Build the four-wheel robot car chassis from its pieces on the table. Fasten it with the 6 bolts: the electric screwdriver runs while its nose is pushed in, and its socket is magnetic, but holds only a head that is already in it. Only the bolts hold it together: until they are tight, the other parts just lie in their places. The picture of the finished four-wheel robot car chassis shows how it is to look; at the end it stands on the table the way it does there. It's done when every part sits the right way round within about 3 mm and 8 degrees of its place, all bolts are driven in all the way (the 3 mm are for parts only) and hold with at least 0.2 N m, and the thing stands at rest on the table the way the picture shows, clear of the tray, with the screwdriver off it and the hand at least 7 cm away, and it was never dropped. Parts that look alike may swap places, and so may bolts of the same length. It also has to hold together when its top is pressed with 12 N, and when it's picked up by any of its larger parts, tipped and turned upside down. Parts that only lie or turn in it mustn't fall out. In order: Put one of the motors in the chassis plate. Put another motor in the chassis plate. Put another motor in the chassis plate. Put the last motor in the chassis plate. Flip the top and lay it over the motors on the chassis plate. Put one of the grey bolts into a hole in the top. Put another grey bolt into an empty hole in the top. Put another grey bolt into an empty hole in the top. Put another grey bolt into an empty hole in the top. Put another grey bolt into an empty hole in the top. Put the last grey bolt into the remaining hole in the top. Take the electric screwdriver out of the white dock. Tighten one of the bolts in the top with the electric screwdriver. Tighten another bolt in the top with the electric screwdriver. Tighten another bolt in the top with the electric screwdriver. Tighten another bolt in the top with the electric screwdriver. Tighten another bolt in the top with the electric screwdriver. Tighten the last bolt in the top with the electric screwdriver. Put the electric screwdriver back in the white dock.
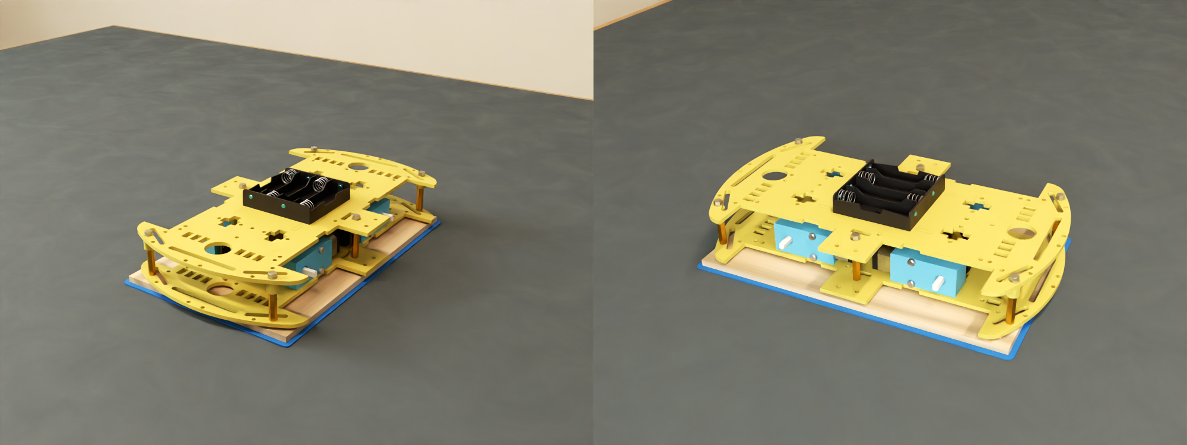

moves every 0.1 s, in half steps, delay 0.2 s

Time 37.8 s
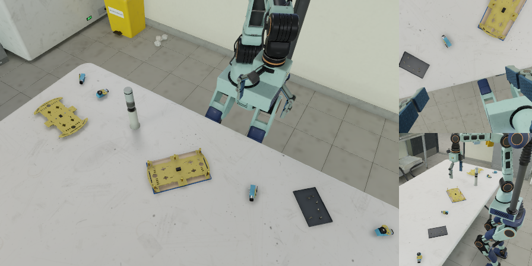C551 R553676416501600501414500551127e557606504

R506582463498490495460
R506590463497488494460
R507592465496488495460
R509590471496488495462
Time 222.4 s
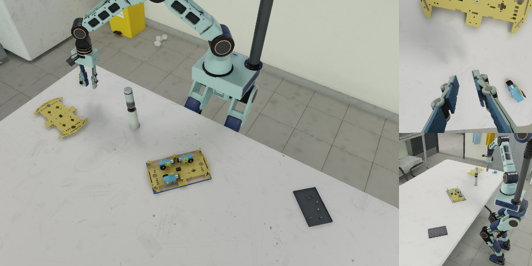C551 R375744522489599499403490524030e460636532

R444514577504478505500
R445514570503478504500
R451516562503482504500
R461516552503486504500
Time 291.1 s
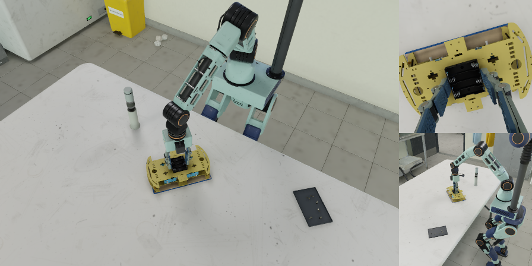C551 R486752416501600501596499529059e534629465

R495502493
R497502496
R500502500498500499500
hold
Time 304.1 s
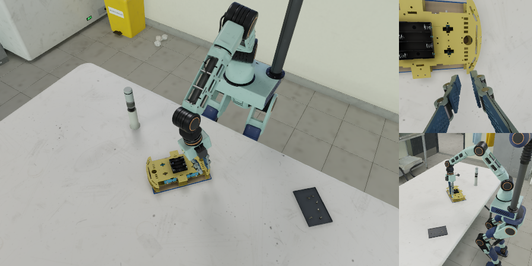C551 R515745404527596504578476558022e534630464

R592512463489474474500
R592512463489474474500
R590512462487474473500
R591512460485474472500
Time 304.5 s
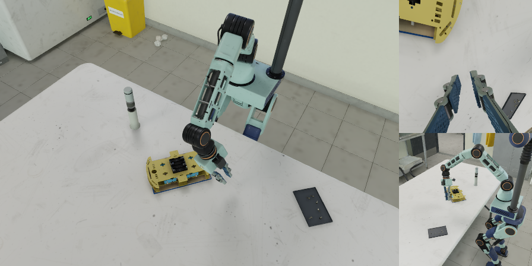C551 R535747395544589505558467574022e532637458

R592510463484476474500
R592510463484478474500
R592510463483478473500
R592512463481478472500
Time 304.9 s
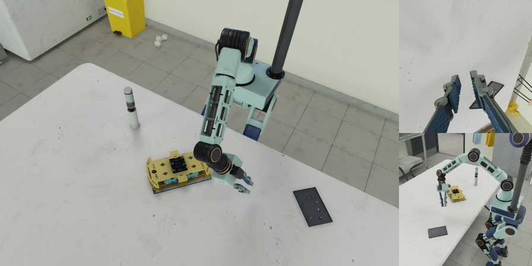C551 R553750388558581507538465586022e531643453

R592512463478480473500
R592512463478482473500
R592510463478482473500
R592512463477482474500
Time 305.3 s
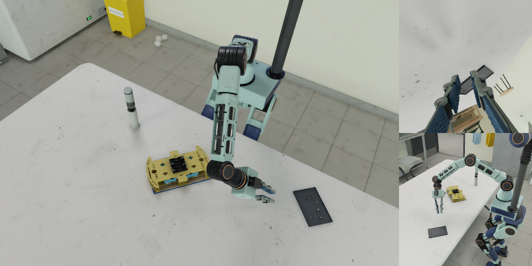C551 R576752378574567508514474596022e530658445

R589514464477484474500
R584514465479488475500
R571512472483490480500
R558510481485494485500
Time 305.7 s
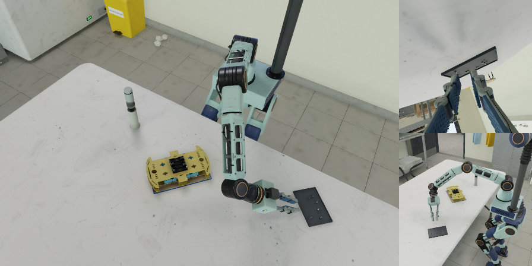C551 R595755370585553509496489599022e534674438

R540508489491498491500
R521506495496500495500
hold
hold
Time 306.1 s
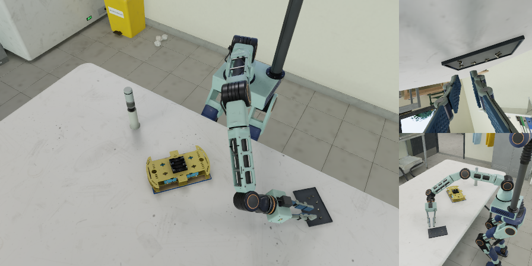C551 R607757366589545509491498600022e537681436

hold
hold
hold
hold
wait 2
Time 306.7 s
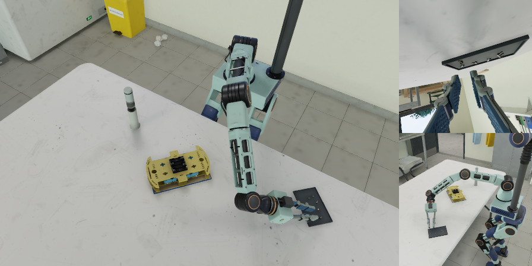C551 R607757366589545508491499600022e536681436

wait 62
R500500500499498502500
R503498499498498508500
R504494500494498515500
R506490501491496525500
R507492504489492535500
R510492503486490544500
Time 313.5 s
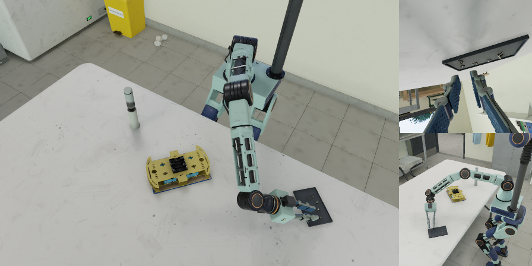C551 R608756366585552508490501599022e540675437

R510494503485490551500
R510496503485488551500
R511498501486486552500
R509500500488486553500
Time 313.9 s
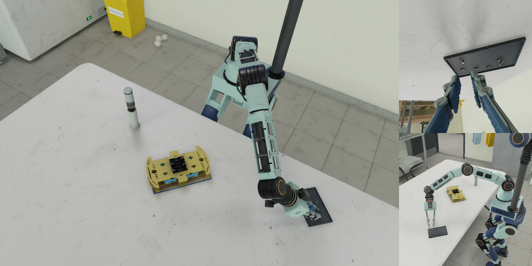C551 R609755367563578507481507598022e555660441

R511498501488484553500
R511500501489484551500
R508504502491486547500
R506508501495488540500
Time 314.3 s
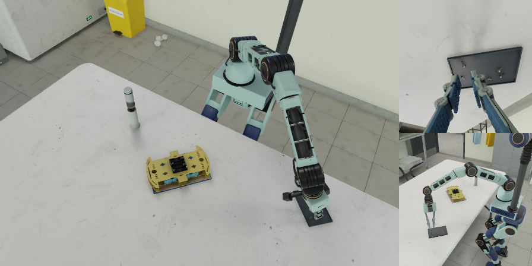C551 R612754367528596504467506594022e574657445

R506510501497492528500
R504512502498496517500
R501510503500498509500
hold
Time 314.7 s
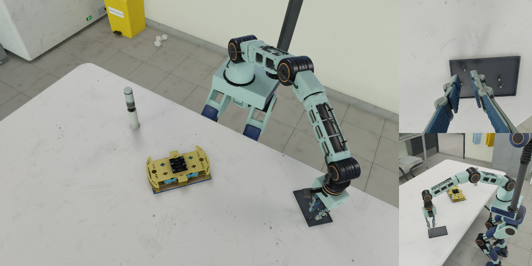C551 R613756367502600501460500591022e585662447

hold
hold
hold
hold
hold
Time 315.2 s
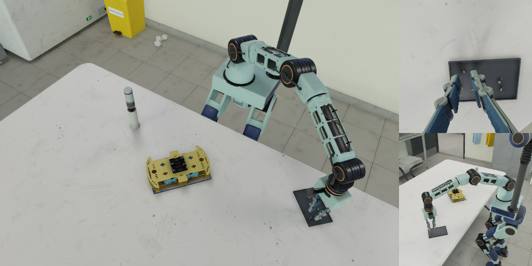C551 R613757367500600501459499591022e586663446

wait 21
R500502500500498500489
R500508500500492500500
R500516500500488500500
R500524500500484500500
R500526500500484500500
R500524500500488500500
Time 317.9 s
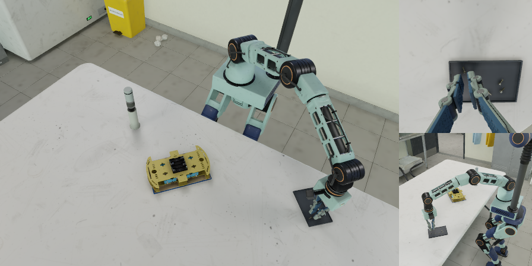C551 R613759367500600501453499588011e586664446

R500516500498494499500
R500508500
R500506500
hold
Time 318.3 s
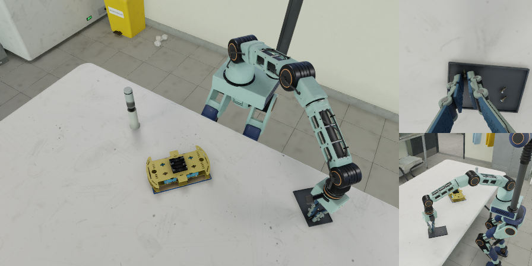C551 R613763367500600501447500585011e586665445

R500508500502500501495
R500508500502500501495
R500506500500500500491
R499500502
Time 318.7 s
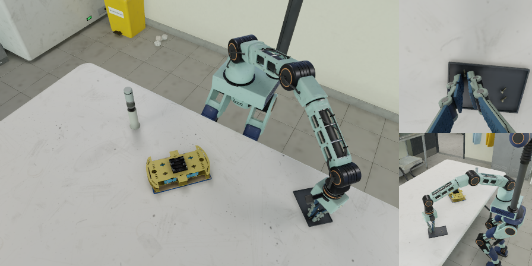C551 R613763367500600501447499585006e586666445

hold
hold
R500506500
hold
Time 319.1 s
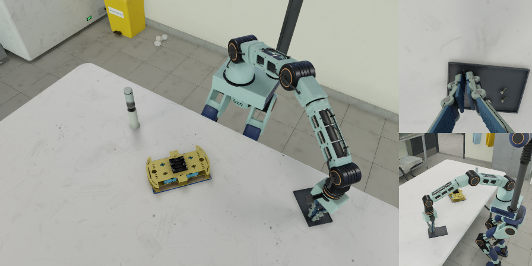C551 R613763367500600501447499585006e586665445

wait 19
R500504500
R500500500
R500492500
R497478501
R490468502502498501500
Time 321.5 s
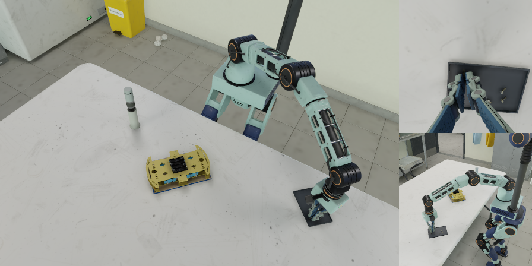C551 R613763367500600501447499585006e586665446

R477466506504492502500
R459470513506486506500
R440476520510482507500
R425484526511476508500
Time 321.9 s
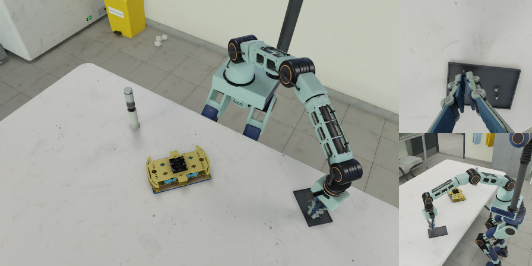C551 R609756368499600502443497582006e583660447

R411488528513472509500
R404488531515470510500
R402492532518470509500
R402492532518470509500
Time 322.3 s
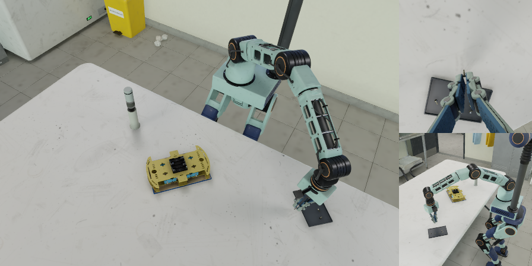C551 R592753374492599510429487569006e576653448

R403492530519470508500
R404490531519470508500
R404492531519472508500
R407490530520472506500
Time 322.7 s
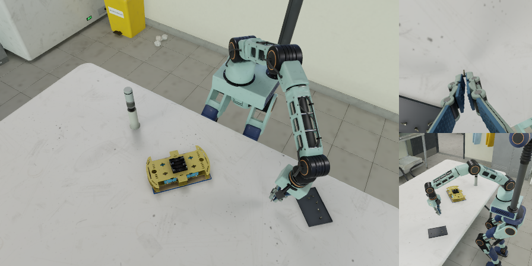C551 R574751380484597518418477552006e570650448

R404488531520472506500
R404488531520472504500
R406490532520472504500
R408490528520472504500
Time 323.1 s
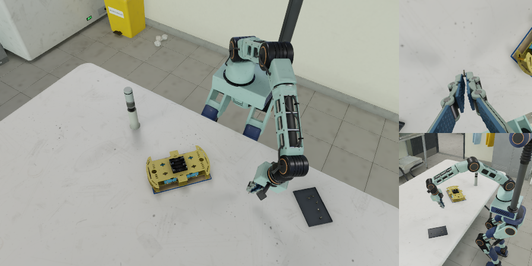C551 R550749387474592528409467525006e561647448

R404490531523472503500
R404488531524474501500
R402490532524474501500
R404490533524474501500
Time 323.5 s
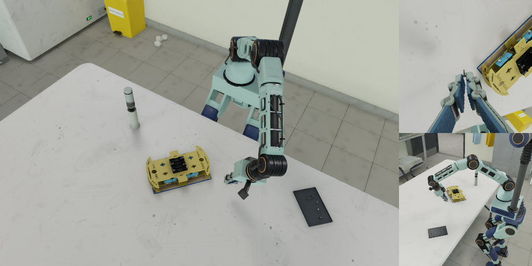C551 R529746394466587537407463500006e554647448

R406490532524476501500
R406490532525476500500
R407490530524476497500
R407492530526476498500
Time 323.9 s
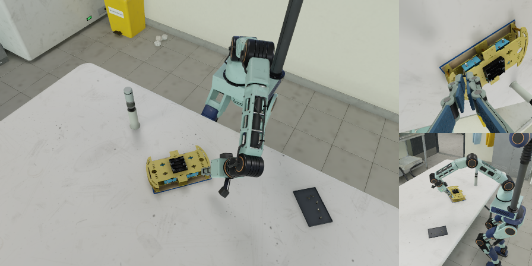C551 R511745400459580544409465479006e549647448

R407494530526478498500
R405498529526478498500
R407502530526478498500
R408506528527478496500
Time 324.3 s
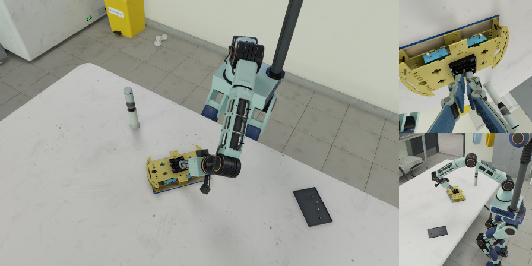C551 R488743408452571552414476454006e539650447

R408510528527480496500
R413514528526482498500
R426520524522484498500
R446522517515488497500
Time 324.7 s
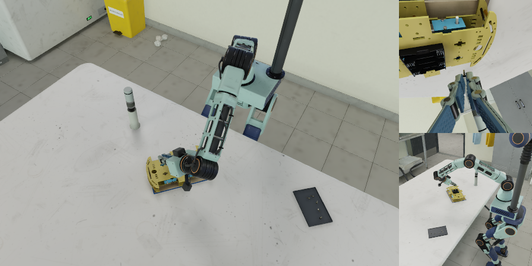C551 R468745415446561558422490438006e531657445

R465522511510492498500
R481518506507496499500
R495514502
R498508499
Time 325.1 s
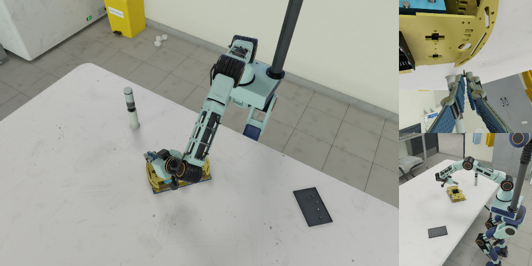C551 R457749418443556560427499432006e528663443

R500504500
hold
hold
hold
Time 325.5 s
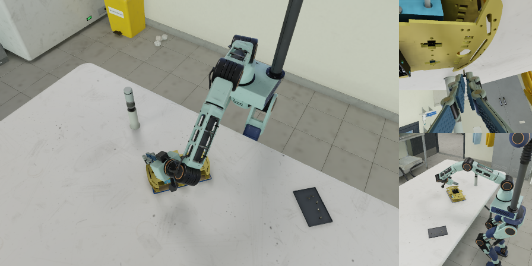C551 R456751418443555561427499432006e527664443

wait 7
R501502498
R501506498
R501506498
R501506498
R500504500
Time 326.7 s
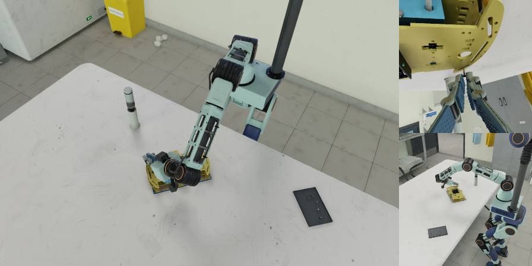C551 R457752418443555561427499432006e527665443

R500504500498498499500
hold
R499506502500500500500
hold
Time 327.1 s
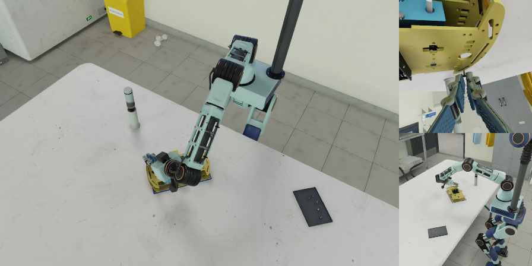C551 R457752418442556560427499431006e528664443

R496506503502500501500
R496506503506500506500
R499508502511500510500
R501508498513500514500
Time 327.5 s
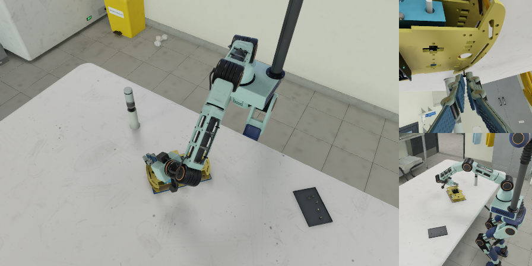C551 R456752418441553561427499431006e528666442

R503508499517500516500
R501508498516500513500
R501508498512500511500
R500508500506500506500
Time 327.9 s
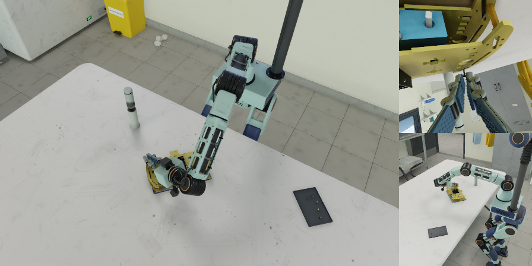C551 R457752418436539567427499431006e531676438

hold
hold
hold
hold
hold
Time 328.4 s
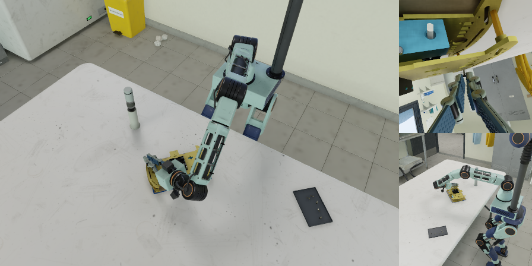C551 R457752417435535568427498431006e532679437

R500506500
R500502500
R500498500
R500494500499500497500
R499492502494500494500
R498494504488500489500
R498496504483500484500
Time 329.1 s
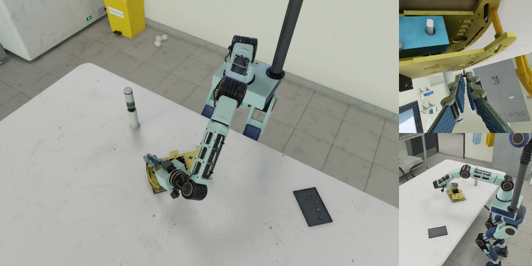C551 R457751417436538567427499431006e531676438

R496498503483500482500
R496498503485500485500
R499500502489500490500
R500500500494500494500
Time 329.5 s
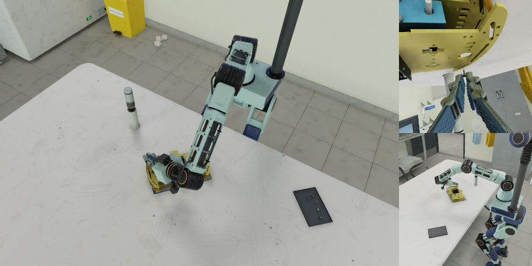C551 R457751418441553561427499431006e528665442

hold
hold
hold
hold
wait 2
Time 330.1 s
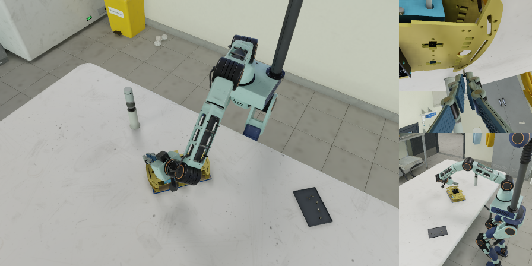C551 R457751418442556560427499431006e528663443

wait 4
R500502500
R499504497
R499506497
R501506498
R500506500
hold
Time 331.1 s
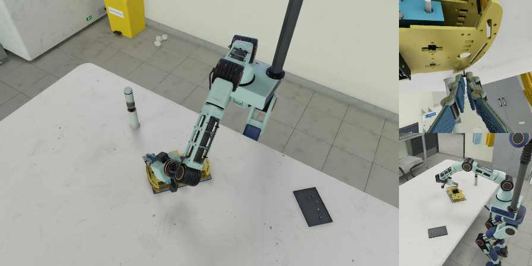C551 R456752418442556560427499431006e528664443

R499504502
hold
R496506503502500501500
R496506503504500502500
R496506503508500506500
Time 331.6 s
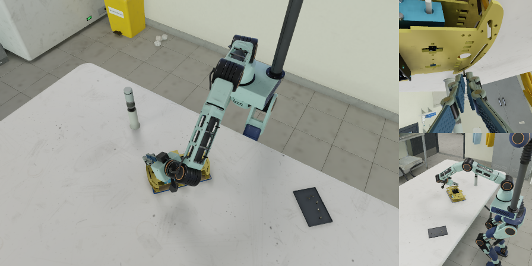C551 R456752418442555560427499431006e528665443

R499506502511500510500
R501508498515500515500
R501508498515500515500
R501508498514500512500
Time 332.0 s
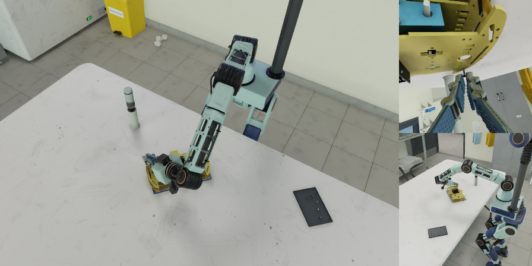C551 R456752418439548563427499431006e530671440

R501508498511500510500
R500508500506500506500
R500508500
hold
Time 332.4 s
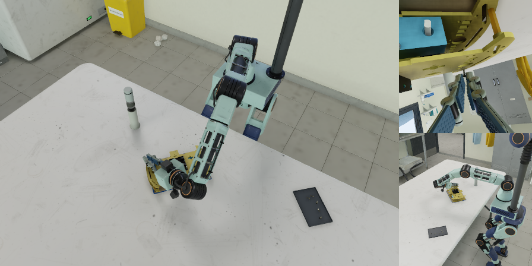C551 R457752417436535568427499432006e531680437

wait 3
R500506500
R500502500
R500498500
R499494502497500496500
R499492502492500494500
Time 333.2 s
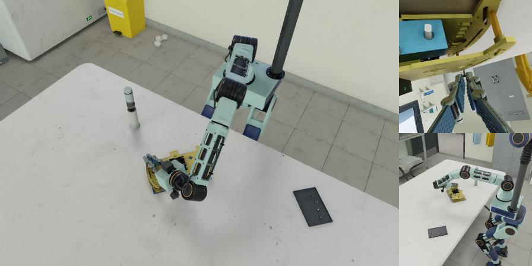C551 R457752417436535568427499431006e532679438

R498494504486500488500
R498496504483500484500
R498498504484500483500
R499500502487500486500
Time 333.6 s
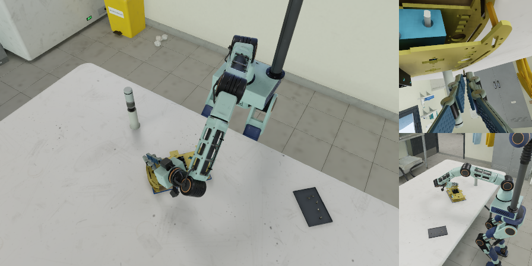C551 R457751418438544565427499431006e530670440

R499500502489500490500
hold
hold
hold
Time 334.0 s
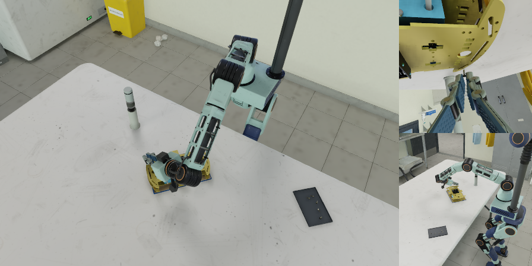C551 R456751418442556560427499431006e528663443

hold
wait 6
R500502500
R502504501
R503506499
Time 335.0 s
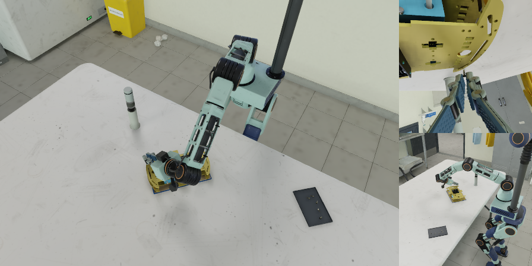C551 R456751418443556560427499431006e528663443

R503506499
R500506500
hold
R499506502
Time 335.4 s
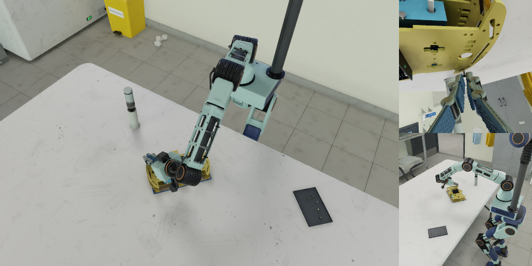C551 R457752418442555560427499431006e528664443

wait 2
R498506504502500501500
R498508504504500505500
R499508502509500509500
R499504497514500512500
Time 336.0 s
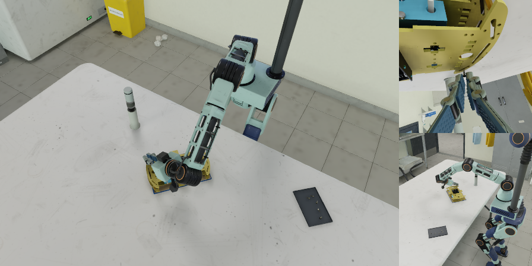C551 R457752419442554561427499431006e528665442

R502504496515500515500
R502504496515500515500
R502504496512500511500
R501504498508500506500
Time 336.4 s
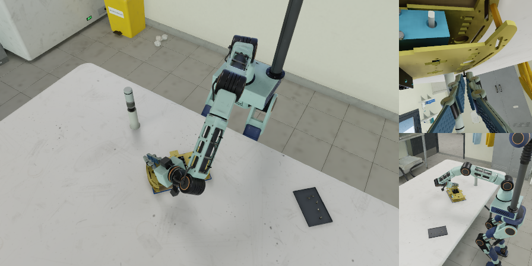C551 R457753418437540566427499432006e531675438

R499504497503498504500
hold
hold
hold
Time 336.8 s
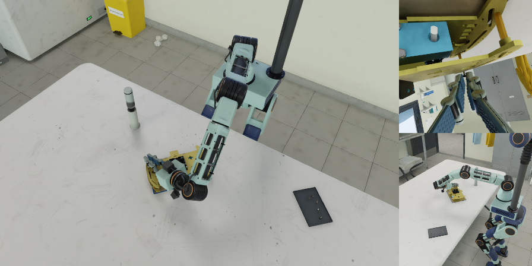C551 R457753418435535568427499431006e532679437

hold
R500502500
hold
R500502500500500500514
R500502500500500500504
hold
